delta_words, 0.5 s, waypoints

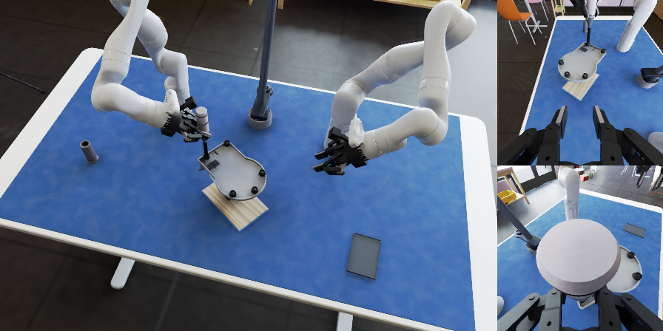R -129 975 842, 73 65 21, 27 1 -96, 34. L 230 959 714, -69 70 17, 24 0 97, 39. Camera 1309, 1 81 59, 100 -2 0

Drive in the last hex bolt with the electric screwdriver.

R down 3 near 1 close 34 L right 0
